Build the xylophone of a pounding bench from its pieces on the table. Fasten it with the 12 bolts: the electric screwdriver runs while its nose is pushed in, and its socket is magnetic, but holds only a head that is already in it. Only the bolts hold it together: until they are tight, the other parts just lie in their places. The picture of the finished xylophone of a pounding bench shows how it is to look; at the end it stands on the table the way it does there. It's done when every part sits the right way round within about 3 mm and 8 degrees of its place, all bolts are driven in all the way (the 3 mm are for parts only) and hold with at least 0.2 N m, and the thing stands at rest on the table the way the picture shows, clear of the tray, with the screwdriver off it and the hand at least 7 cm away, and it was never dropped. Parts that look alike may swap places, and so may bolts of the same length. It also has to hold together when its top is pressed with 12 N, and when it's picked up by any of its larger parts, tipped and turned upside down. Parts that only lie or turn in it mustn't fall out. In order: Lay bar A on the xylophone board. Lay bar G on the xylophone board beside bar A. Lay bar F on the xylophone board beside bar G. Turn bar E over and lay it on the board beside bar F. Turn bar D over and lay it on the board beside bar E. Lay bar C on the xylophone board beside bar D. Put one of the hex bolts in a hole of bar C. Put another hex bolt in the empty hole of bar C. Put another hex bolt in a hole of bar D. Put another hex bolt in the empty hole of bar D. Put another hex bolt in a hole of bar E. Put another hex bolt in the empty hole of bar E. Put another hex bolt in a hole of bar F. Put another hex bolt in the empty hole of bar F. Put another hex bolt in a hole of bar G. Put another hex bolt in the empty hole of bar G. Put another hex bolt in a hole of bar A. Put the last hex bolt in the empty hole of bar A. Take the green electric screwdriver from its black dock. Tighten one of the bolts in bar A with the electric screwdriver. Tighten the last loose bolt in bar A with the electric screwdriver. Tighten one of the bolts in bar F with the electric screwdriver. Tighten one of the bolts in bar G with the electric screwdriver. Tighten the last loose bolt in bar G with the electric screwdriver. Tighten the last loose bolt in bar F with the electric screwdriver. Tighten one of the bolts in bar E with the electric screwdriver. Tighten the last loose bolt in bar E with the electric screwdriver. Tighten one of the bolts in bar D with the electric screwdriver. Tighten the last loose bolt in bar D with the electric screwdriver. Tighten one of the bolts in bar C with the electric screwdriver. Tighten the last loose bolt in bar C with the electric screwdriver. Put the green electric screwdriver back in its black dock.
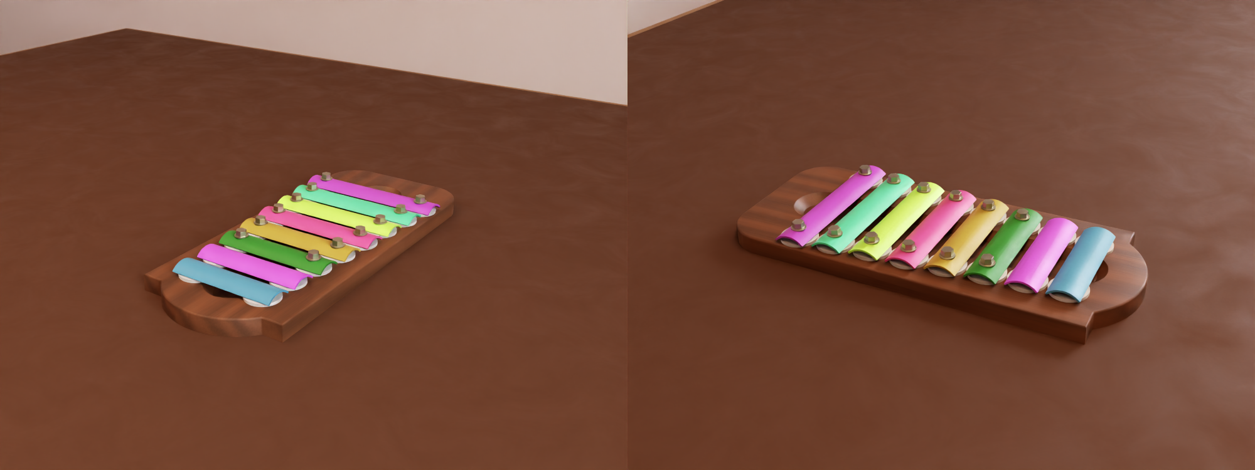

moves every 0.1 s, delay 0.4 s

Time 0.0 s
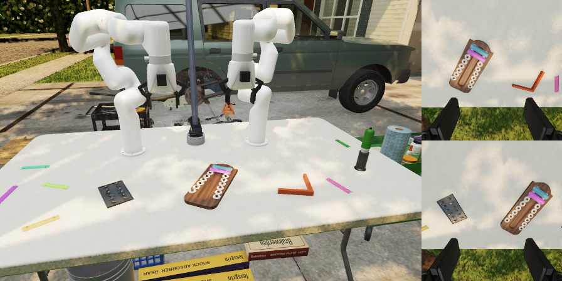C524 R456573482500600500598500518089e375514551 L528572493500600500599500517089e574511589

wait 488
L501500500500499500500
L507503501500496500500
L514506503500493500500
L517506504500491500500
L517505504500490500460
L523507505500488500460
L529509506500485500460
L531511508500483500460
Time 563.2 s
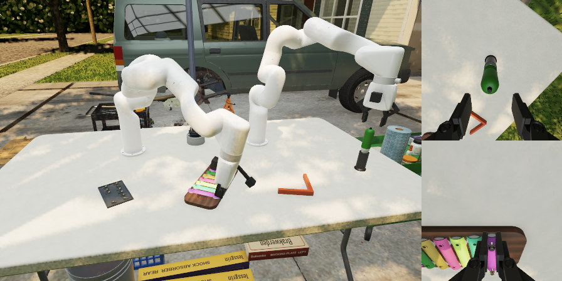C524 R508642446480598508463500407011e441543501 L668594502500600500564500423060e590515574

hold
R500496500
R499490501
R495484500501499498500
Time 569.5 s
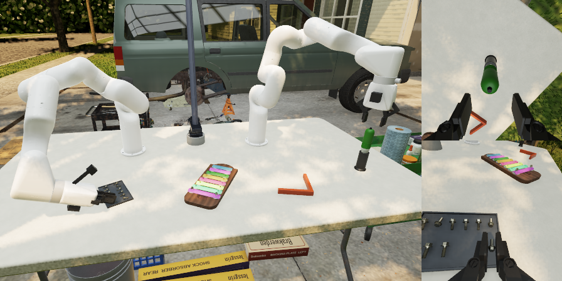C524 R410645442580546540550488414011e367544494 L668594502500600500564500423060e590515574

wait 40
R500496500
R501491499
R505484498501500502500
R513480499502501505500
R524480497501502509500
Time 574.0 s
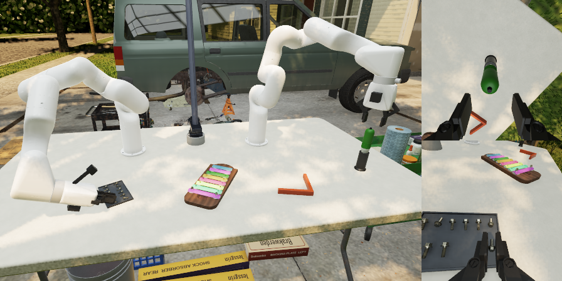C524 R410645442580546540550488414011e367544494 L668594502500600500564500423060e590515574

R533486495502503514500
R539491495503504516500
R537495494502505517500
R536498494502506517500
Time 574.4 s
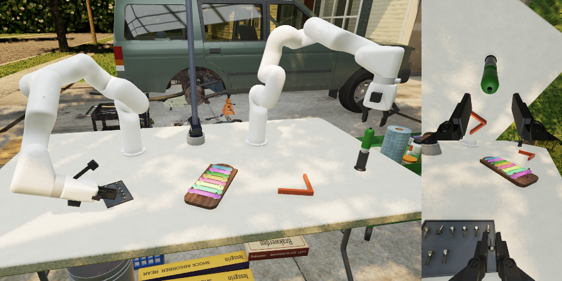C524 R412638441578548540549491414011e370539496 L668594502500600500564500423060e590515574

R539498495501506517500
R538498497501507516500
R537497498500507516500
R537497500500507516500
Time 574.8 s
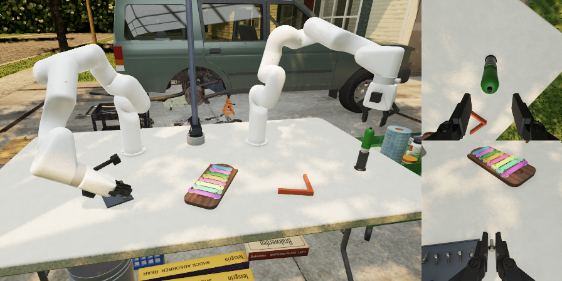C524 R427634439568563538545505411011e382530500 L668594502500600500564500423060e590515574

R539496501500507516500
R538497502499508516500
R538498503499508516500
R536500504499508516500
